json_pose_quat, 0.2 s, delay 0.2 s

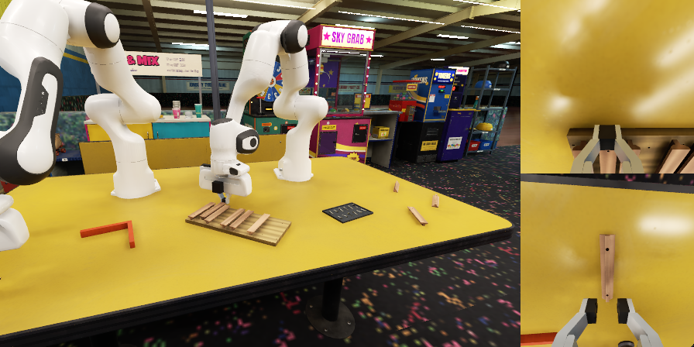R 588 -584 68, 0 0 -100, 6 -100 0, 22. L 304 -35 28, 1 0 -100, 68 74 0, 0. Camera 1155 -174 401, -91 29 -30, 30 95 1
{"right": {"position": [0.588, -0.584, 0.068], "rotation": [0.001, -1.000, -0.029, -0.001], "gripper": 0.022}, "left": {"position": [0.304, -0.035, 0.028], "rotation": [0.003, 0.364, 0.931, 0.000], "gripper": 0.000}}

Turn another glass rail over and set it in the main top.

{"left": {"position": [0.314, -0.044, 0.029], "rotation": [0.002, 0.364, 0.932, 0.001]}}
